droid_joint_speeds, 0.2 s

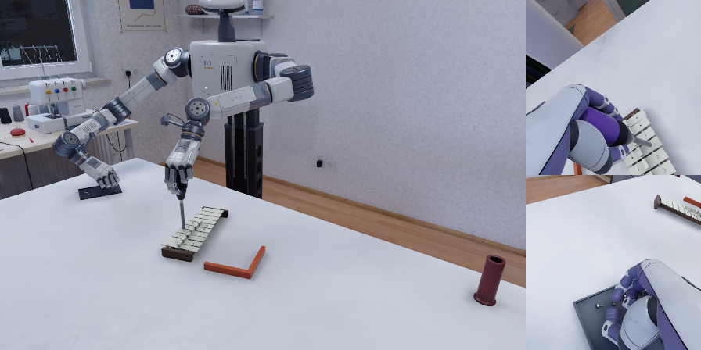R joints 35 44 -38 68 93 -93 -77, 465 -315 16, -31 0 -95, 0 100 0, 2, tips 17 35 106, 18 59 108, 6 44 74, -10 40 66, -21 39 59. L joints 89 33 -102 85 56 -58 65, 677 146 175, -1 1 -100, -100 0 1, 27, tips 15 -23 124, 24 -65 125, 6 -65 125, -10 -44 56, -22 -42 51. Torso joints 709. Base. Camera 1510 714 617, -87 -33 -38, -36 93 1

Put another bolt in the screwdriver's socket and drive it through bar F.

[-0.01, 0.01, 0.00, 0.02, 0.00, 0.00, 0.01, 0.98, 0.000, 0.000, 0.000, 0.000, 0.000, 0.000, 0.000, 0.000, 0.000, 0.000, 0.000, 0.000, 0.000, 0.000, 0.000, 0.01, 0.00, 0.01, 0.02, 0.00, -0.02, 0.01, 0.88, 0.000, 0.000, 0.000, 0.000, 0.000, 0.000, 0.000, 0.000, 0.000, 0.000, 0.000, 0.000, 0.000, 0.000, 0.000, 0.000, 0.000, 0.000, 0.00]
